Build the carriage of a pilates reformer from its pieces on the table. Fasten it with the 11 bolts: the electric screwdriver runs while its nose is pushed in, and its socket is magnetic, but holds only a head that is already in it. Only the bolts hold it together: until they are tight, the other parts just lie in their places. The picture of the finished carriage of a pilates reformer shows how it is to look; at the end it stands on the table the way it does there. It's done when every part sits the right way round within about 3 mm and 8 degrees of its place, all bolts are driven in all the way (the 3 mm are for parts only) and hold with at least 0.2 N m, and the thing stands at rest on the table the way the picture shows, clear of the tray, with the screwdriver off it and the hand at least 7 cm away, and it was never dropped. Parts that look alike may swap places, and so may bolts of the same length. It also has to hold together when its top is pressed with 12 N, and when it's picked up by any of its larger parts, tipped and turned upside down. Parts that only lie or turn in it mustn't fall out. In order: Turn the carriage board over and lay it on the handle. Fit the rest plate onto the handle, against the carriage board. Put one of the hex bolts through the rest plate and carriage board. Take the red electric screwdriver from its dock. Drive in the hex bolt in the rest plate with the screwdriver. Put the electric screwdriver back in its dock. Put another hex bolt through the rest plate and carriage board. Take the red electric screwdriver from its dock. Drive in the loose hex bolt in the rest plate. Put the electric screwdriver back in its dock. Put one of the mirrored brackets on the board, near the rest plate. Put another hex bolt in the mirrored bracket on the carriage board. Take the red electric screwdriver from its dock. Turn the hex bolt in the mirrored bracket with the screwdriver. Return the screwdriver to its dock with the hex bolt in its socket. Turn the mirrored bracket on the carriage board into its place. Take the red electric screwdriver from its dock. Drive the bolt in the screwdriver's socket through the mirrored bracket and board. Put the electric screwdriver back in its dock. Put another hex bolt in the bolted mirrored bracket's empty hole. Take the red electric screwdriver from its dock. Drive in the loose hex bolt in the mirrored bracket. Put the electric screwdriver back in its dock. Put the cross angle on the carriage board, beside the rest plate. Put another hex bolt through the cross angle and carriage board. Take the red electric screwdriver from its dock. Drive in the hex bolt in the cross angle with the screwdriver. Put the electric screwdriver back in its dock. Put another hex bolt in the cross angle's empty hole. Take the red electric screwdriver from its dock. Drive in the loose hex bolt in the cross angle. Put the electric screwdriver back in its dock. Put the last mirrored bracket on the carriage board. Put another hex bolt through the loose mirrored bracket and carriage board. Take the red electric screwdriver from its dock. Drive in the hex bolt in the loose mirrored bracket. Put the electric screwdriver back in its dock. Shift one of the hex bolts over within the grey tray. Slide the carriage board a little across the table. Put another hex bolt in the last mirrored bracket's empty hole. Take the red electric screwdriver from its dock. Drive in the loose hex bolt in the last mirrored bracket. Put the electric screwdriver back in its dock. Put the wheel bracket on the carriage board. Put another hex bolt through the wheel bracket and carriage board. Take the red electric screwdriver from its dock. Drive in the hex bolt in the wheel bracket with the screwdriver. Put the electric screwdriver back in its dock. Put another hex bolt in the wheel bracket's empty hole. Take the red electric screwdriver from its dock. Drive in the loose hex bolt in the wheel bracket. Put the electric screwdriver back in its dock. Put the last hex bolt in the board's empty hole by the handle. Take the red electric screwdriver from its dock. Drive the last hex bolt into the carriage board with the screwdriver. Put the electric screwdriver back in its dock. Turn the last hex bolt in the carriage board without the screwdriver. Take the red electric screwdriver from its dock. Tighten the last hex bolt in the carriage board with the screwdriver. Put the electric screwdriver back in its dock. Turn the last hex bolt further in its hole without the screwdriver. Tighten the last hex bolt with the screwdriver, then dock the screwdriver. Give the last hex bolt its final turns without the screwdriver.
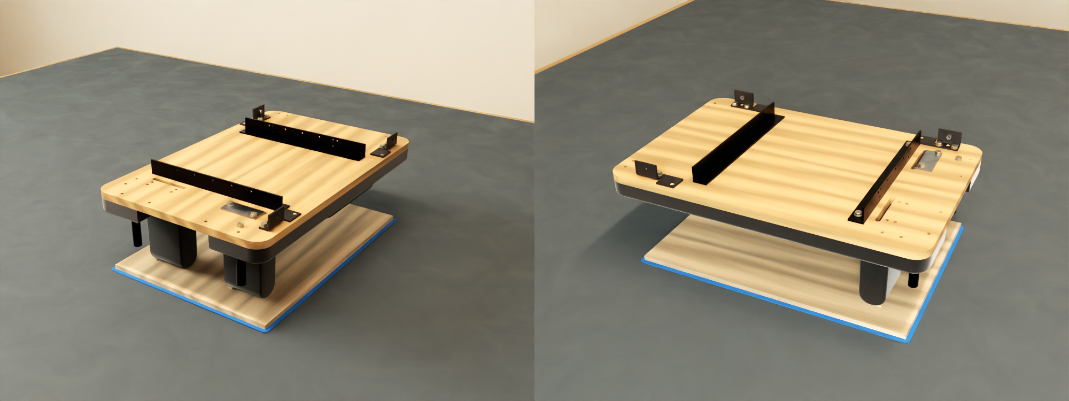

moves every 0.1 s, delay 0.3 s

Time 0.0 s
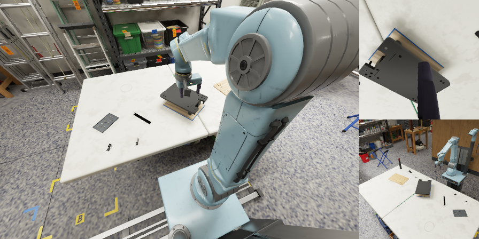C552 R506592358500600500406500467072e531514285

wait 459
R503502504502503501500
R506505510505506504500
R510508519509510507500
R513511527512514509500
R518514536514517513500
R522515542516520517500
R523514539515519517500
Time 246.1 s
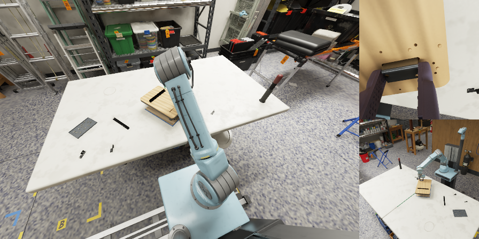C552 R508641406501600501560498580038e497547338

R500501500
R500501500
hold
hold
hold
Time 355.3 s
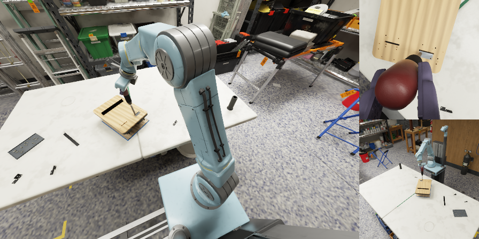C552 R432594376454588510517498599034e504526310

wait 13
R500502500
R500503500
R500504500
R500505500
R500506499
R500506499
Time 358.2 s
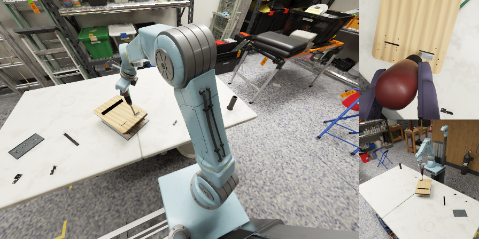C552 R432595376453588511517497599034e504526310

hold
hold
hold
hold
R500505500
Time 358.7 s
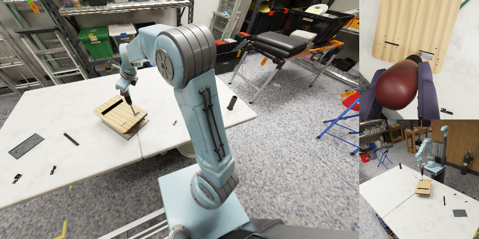C552 R432596376453588510517498599034e504526310

hold
hold
R500505500
hold
hold
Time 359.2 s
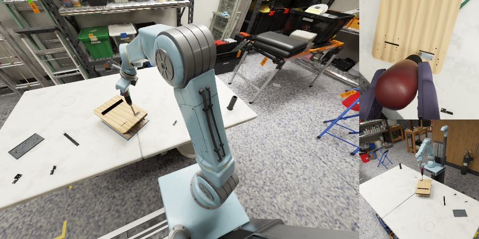C552 R432596376453588510517498599034e504526310

R501505500
hold
R500505500
hold
hold
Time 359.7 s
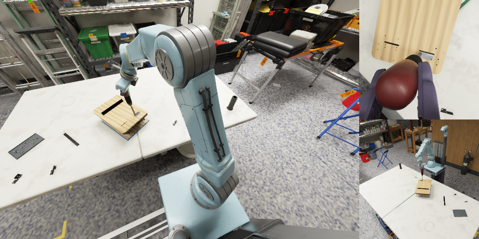C552 R432596376453588510517498599034e504526311

hold
R500505500
hold
hold
hold
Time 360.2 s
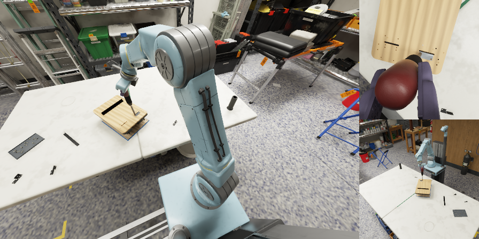C552 R432596376453588510517498599034e504526311

hold
R500505499
hold
hold
R500505500
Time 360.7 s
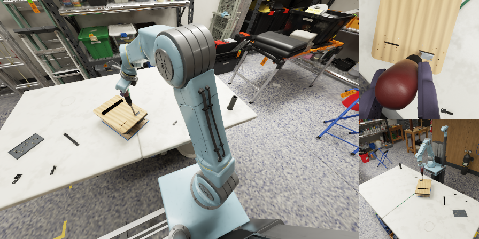C552 R432596376453588510517498599034e504526311

hold
hold
hold
hold
R500505500
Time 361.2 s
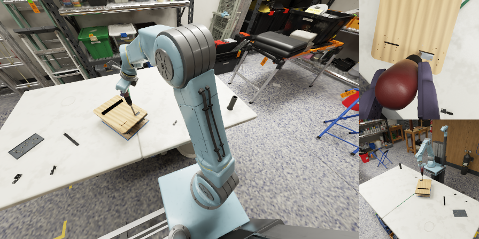C552 R432596376453588510517497599034e504526311

hold
R500506501
hold
hold
hold
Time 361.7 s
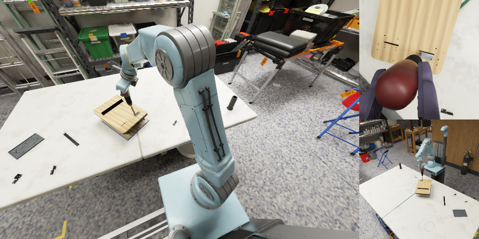C552 R432597376453588510517498599034e504526311

hold
R500504500
hold
hold
hold
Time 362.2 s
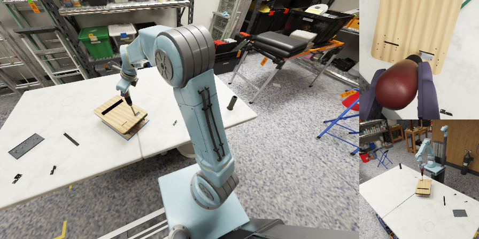C552 R432597376453588510516498599034e504526311

hold
hold
hold
hold
hold
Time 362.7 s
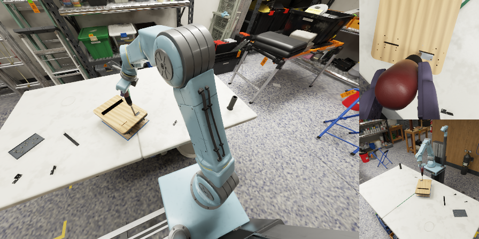C552 R432597376453588510517498599034e504526311

hold
R500502500
R500499500
R500495501
R501492501
R501487501
R502484500
R500490500
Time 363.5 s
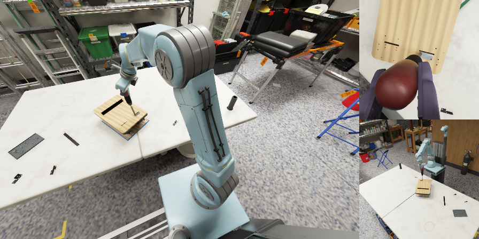C552 R432596376453588510517498599034e504526311

hold
hold
hold
hold
hold
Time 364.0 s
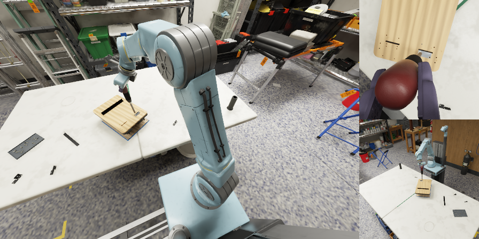C552 R432591377454588510517497599034e504525310

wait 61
R500494499
R501487499
R510482500501496499500
R522482502503491497500
R536487505504486494500
R547495508505481492500
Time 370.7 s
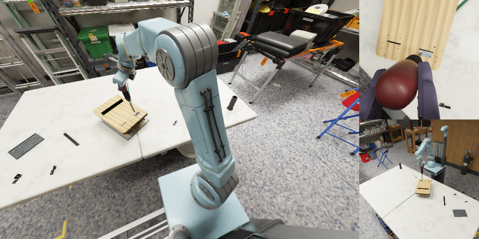C552 R433587376454588510516497599034e505525309

R552500510505478491500
R554502510504477491500
R554502510504477491500
R556501509503476491500
R556500510503476492500
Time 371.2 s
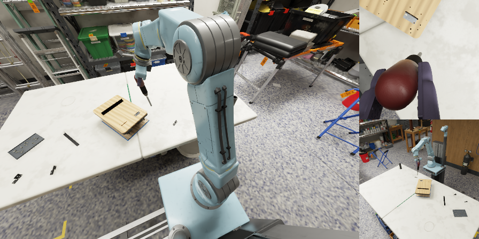C552 R455584380464593504482489598034e513522308

R556500512502475492500
R555501512501475492500
R556501511500476493500
R557500510500475493500
R558499510499475493500
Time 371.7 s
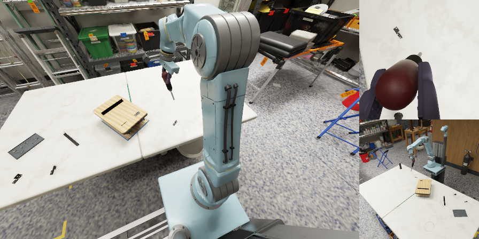C552 R485584385479598496439490578034e521522310

R558500511498475494500
R559501511498475494500
R559501511497474494500
R557499511496474495500
R555499511495475496500
